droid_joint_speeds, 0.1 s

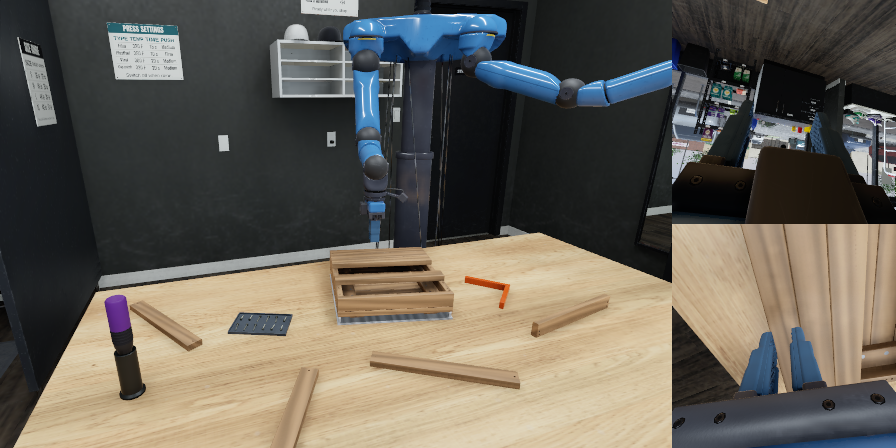R joints -12 33 55 0 -87 86, 610 -99 899, 0 0 -100, 96 28 0, 18. L joints 60 65 45 14 -65 161, 529 896 1256, 55 49 -68, -67 74 0, 62. Torso joints 794. Base. Camera 1810 39 1317, -93 -20 -30, -21 98 -1

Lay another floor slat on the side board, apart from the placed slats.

[-0.02, -0.02, 0.04, -0.01, -0.02, 0.02, 0.81, 0.02, 0.02, -0.06, 0.02, 0.03, -0.02, 0.34, 0.000, 0.073, -0.121, -0.16]
